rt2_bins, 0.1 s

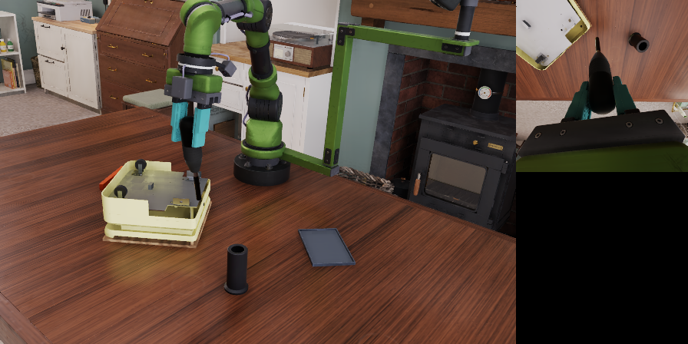R 469 202 1043, 15 1 -99, -20 98 -2, 37. Camera 1057 870 1362, -70 -59 -40, -66 75 5

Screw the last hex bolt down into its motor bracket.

0 127 115 127 124 132 117 182
